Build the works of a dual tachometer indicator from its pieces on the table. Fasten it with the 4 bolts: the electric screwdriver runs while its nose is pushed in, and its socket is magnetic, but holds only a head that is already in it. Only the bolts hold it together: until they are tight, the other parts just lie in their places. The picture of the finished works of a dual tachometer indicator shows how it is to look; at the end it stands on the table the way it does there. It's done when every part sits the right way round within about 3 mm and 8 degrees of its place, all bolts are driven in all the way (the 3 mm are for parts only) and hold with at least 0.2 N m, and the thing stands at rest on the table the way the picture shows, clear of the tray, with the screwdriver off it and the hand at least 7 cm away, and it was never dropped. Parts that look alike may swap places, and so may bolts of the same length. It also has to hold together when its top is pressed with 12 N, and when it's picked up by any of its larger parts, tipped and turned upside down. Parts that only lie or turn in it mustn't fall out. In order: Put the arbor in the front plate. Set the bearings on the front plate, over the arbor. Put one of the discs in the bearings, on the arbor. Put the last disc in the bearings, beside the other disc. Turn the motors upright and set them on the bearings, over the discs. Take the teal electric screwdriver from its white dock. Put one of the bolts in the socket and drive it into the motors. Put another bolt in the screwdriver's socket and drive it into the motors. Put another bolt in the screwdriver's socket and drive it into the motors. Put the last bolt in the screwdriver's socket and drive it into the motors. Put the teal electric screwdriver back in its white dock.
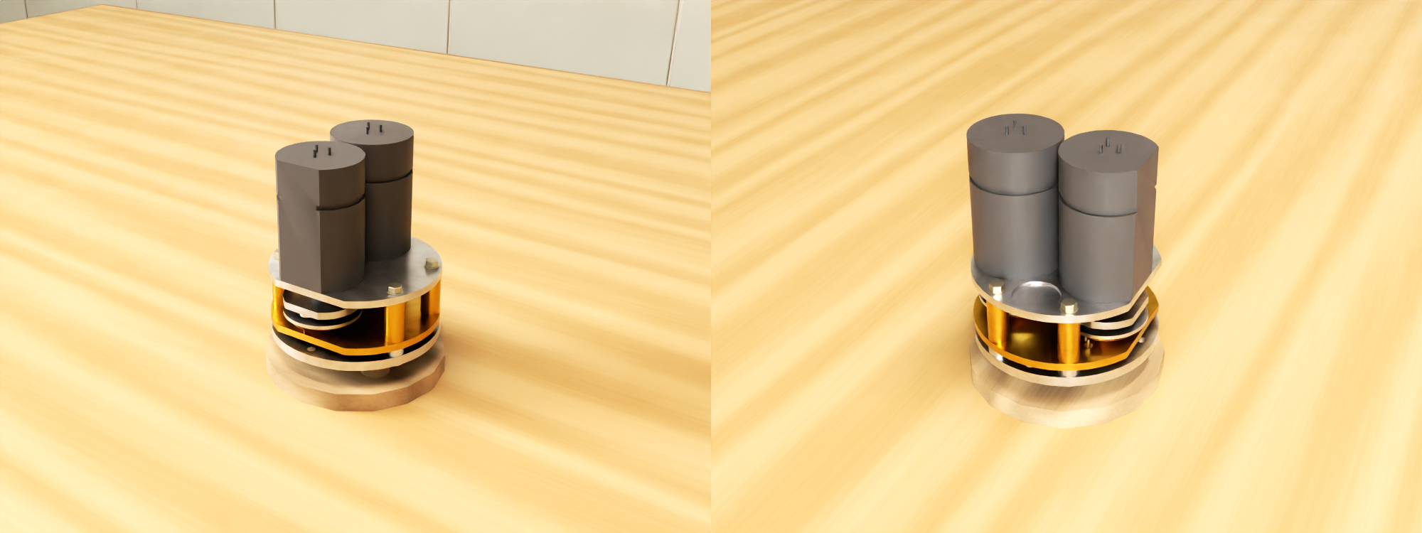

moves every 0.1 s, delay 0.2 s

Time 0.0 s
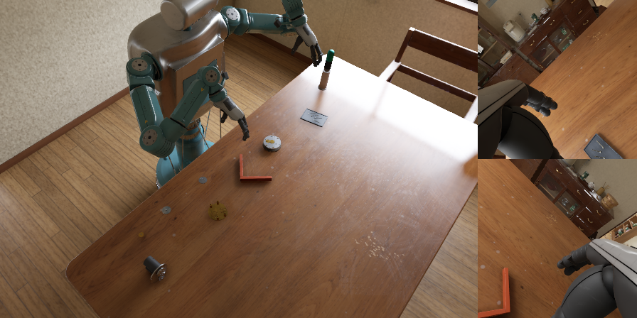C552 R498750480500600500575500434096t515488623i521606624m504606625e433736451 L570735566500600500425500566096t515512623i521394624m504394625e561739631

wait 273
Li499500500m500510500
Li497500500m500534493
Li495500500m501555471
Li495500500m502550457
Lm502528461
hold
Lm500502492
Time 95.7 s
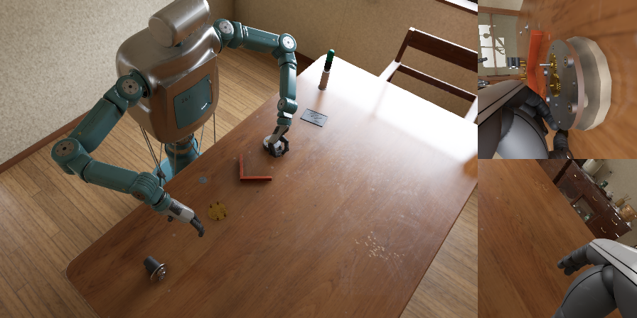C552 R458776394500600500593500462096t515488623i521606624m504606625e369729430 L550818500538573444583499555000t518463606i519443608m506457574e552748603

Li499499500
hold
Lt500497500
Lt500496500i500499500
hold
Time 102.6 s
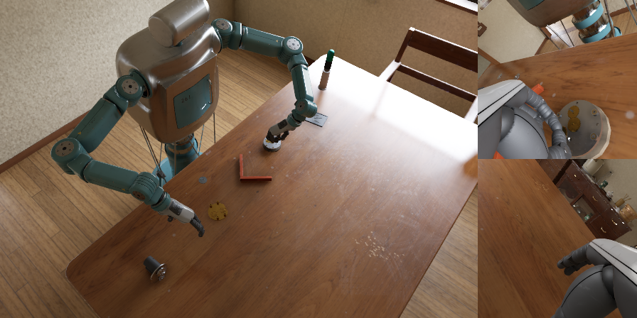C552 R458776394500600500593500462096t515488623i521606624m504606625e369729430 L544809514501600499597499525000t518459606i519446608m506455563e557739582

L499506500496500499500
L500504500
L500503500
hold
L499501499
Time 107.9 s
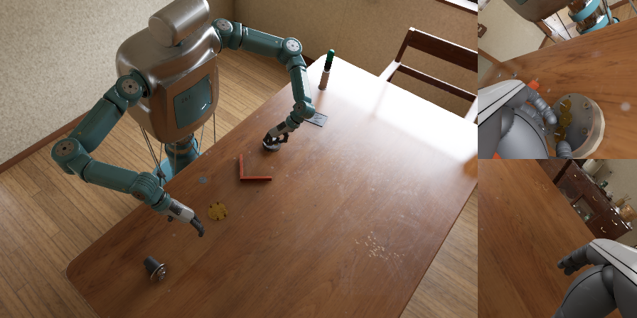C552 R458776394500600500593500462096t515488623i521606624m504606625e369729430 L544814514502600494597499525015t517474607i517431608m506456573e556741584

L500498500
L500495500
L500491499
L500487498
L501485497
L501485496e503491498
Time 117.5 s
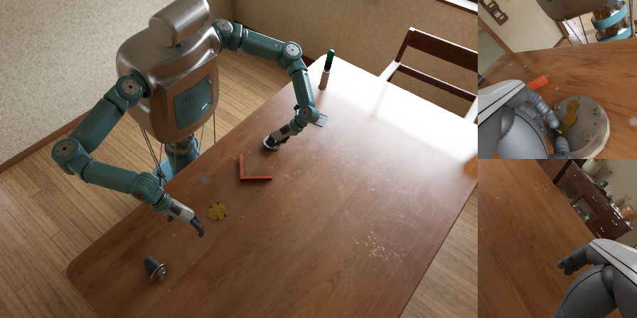C552 R458776394500600500593500462096t515488623i521606624m504606625e369730430 L544815514493600506589504545006t517468606i518438607m507456570e556741584

L499501501494481494500t500499500
L500501500497482498500
L500502501499482500500e500494513
L500502501500481501500
L500502500499481501500
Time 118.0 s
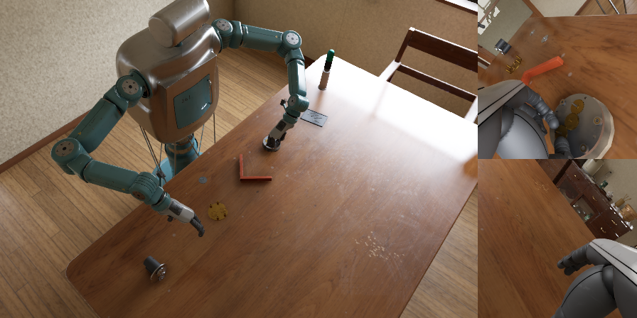C552 R457776394500600500593500462096t515488623i521606624m504606625e369730430 L544814514504600497570499571006t517469606i518439607m507456570e556738596

L500502500499481501500
L500502500499481500500
L500502500500481500500
L499502500499482501500
L499502500499482501500
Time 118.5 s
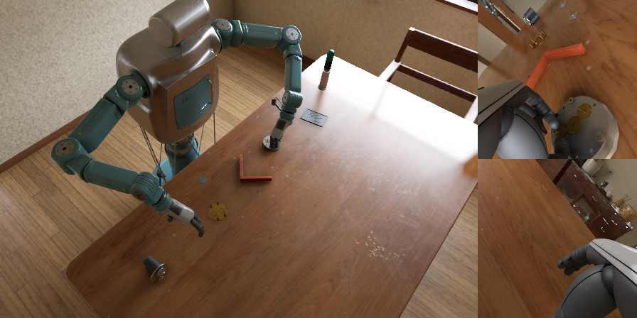C552 R458776394500600500593500462096t515488623i521606624m504606625e369730430 L545814514504600497542501591006t517468606i518438607m507456570e556736601

L498502500499482501500
L498502500499481501500
L498502500499481501500
L499501500499484500500e496508505
L499501500500491500500t501500500
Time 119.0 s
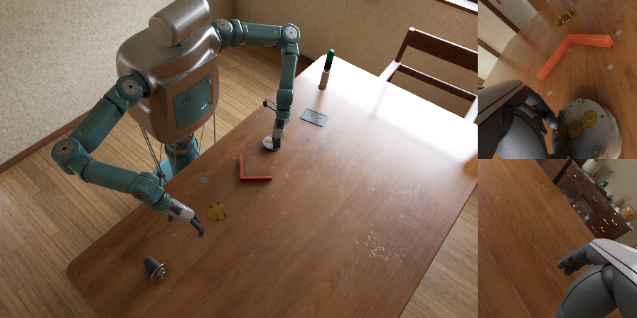C552 R458776394500600500593500462096t515488623i521606624m504606625e369730430 L545815514504600497511503599006t516468606i518438607m507456570e554739605

Lt500501500i500499500
Lt500502500i500498500
Lt500503500i500497500
Lt500504501i499497500
Lt500509501i499492500m500500501
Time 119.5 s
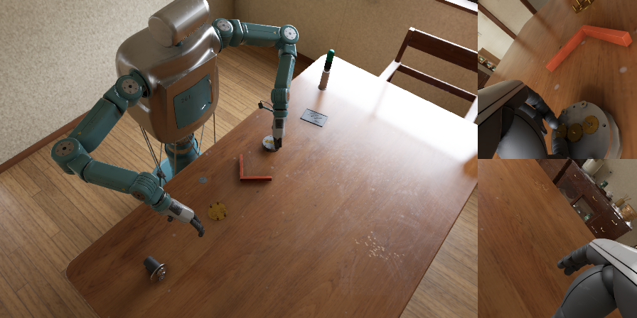C552 R457776394500600500593500462096t515488623i521606624m504606625e369729430 L544815514504600497500503600007t516469605i518437607m507456570e554739606

L500501500t501511502i499492500m500500503
Lt501511502
Lt501508501m500500503
L501501501
L501500501
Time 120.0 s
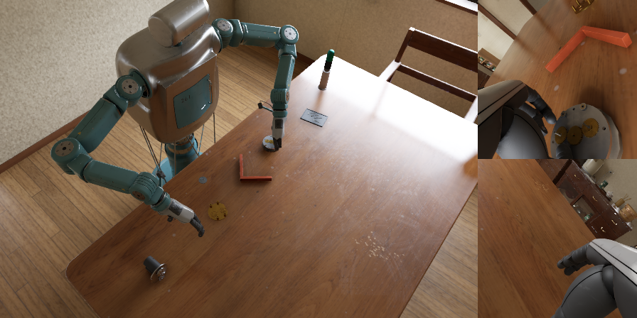C552 R457776394500600500593500462096t515488623i521606624m504606625e369729430 L544814514504600497500503600022t517480606i517428607m507456573e554739605

L501499501t501502500
L501496501
L501491500500500501500t501500500
L504486500502500503500t499497500
L506484500503500504500t499496500
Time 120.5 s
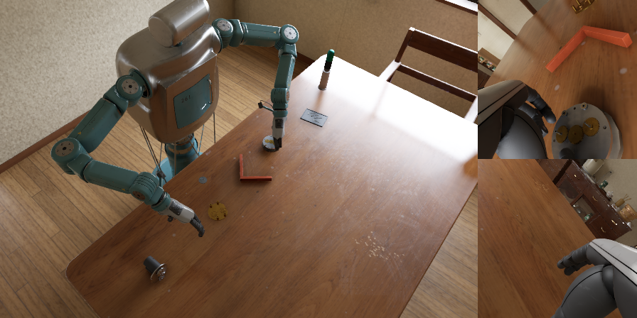C552 R458776394500600500593500462096t515488623i521606624m504606625e369729430 L544813514504600497500503600026t518483607i517428607m507456574e554738606

L506483499
L504486499t499498500
L502492499
hold
hold
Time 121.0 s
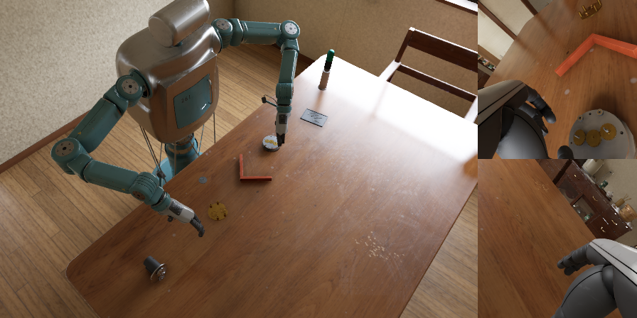C552 R457776394500600500593500462096t515488623i521606624m504606625e369729430 L547806514500600500500500600022t517479607i517428607m507456574e555734606

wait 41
L500500500500502500500t501495500i501505501
L500501500500505501500
L500502500500510501500i500505500
L500503501501516501500
L499504501501522502500t500499500
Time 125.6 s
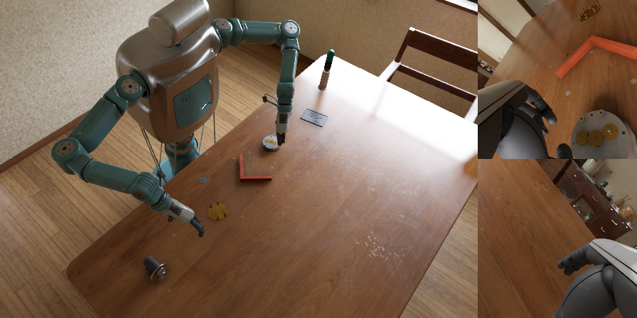C552 R458776394500600500593500462096t515488623i521606624m504606625e369729430 L547806514499600500505500600016t517475607i518432608m507456574e555733606

L498505500500527502500t500498500i500501500
L497506500500531502500t499501499i500502499m500500499
L497506500500532503500t500501499m500500498
L497505499500532503500m500500497
L497505500500532503500i500501500
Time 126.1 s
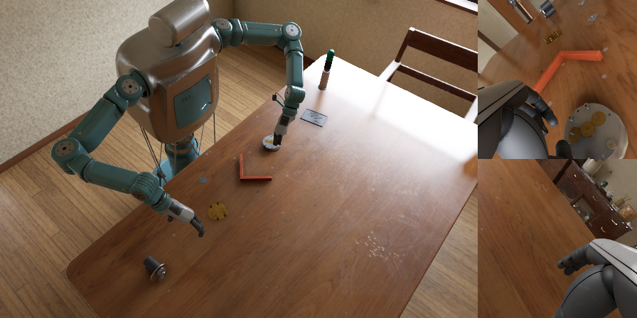C552 R458776394500600500593500462096t515488623i521606624m504606625e369729430 L546808514497600502547500588013t517473606i517434607m507456573e556736599

L498506500500532503500e501509471
L498507500500532503500m500500499
L498506499500530502500
L497506500500526502500
L498507500500520501500t500498501i500499501m500500504
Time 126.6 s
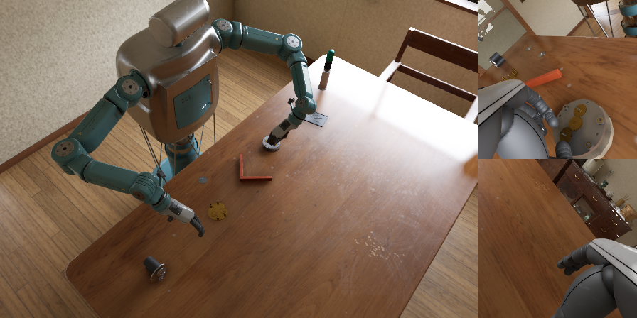C552 R458776394500600500593500462096t515488623i521606624m504606625e369730430 L544811514492600505587504549013t517474606i518435607m507456571e556741584

L499507500500514500500
L500505500500508500500
L500503500t500499500
L500502499t500495500i500505500
hold
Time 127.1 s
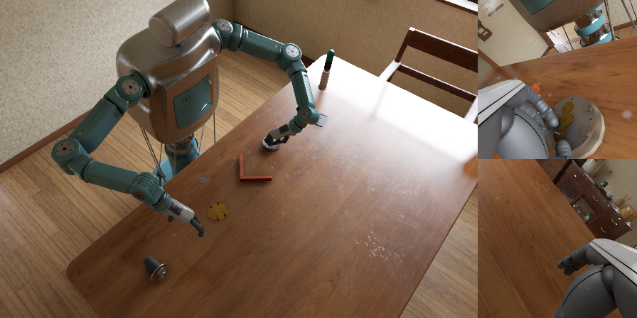C552 R458776394500600500593500462096t515488623i521606624m504606625e369730430 L543814514492599506597506523012t517472607i518434608m507456574e555744577

L500501500i500505500
Lt500498500i500500499
Lt500502499i500501499
Li500502499m500500498
Lm500500497
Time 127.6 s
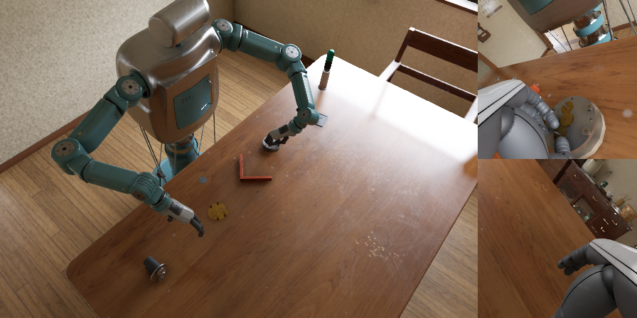C552 R457776394500600500593500462096t515488623i521606624m504606625e369730430 L543814514492599506597506523006t517468607i518437608m507456574e555744576

Lt500501500
Lm500500498
L500500500
hold
Lm500500499
